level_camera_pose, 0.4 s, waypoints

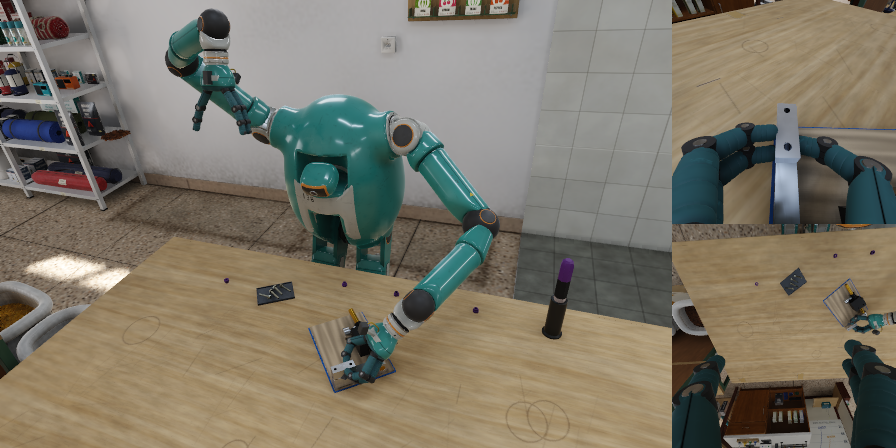R -322 364 1085, -10 96 -24, 92 0 -38, 126, tips 0 -75 146, 12 74 147, -12 74 147. L -49 858 718, -76 62 -22, -29 -1 96, 14, tips 0 18 130, 12 -13 131, -12 -13 130. Base. Camera 906, -5 53 85, 100 9 0
R419591521490596476592500462126t500500500i500500500m500500500 L488715429424562478471499596014t500500500i500500500m500500500 B500500500

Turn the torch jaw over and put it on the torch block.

L488715430424562478471499596000t500492496i500505497m500506497
